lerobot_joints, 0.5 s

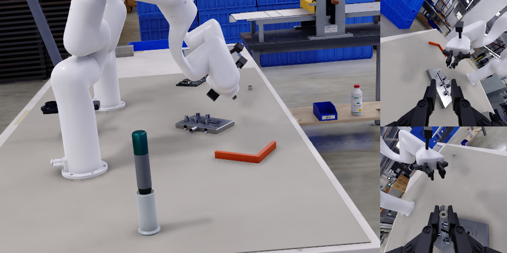R joints -16 21 33 131 86 55 -102, 467 -21 128, -1 94 -35, 71 -24 -67, 16. L joints -15 24 11 128 78 78 -106, 490 134 133, 0 -98 -20, -71 -14 69, 28. Camera 347 -1870 588, 1 95 -30, 100 -3 -7
{"right_j1.pos": -15.6, "right_j2.pos": 21.1, "right_j3.pos": 32.8, "right_j4.pos": 131.5, "right_j5.pos": 85.9, "right_j6.pos": 55.1, "right_j7.pos": -101.5, "right_grip.pos": 17, "left_j1.pos": -14.8, "left_j2.pos": 24.3, "left_j3.pos": 10.7, "left_j4.pos": 128.5, "left_j5.pos": 78.2, "left_j6.pos": 78.1, "left_j7.pos": -106.5, "left_grip.pos": 31}

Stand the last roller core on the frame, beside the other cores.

{"right_j1.pos": -1.7, "right_j2.pos": 9.8, "right_j3.pos": 30.4, "right_j4.pos": 133.8, "right_j5.pos": 50.2, "right_j6.pos": 32.1, "right_j7.pos": -59.7, "right_grip.pos": 0, "left_j1.pos": -11.8, "left_j2.pos": 19.0, "left_j3.pos": 3.1, "left_j4.pos": 120.5, "left_j5.pos": 54.7, "left_j6.pos": 64.4, "left_j7.pos": -89.5, "left_grip.pos": 31}
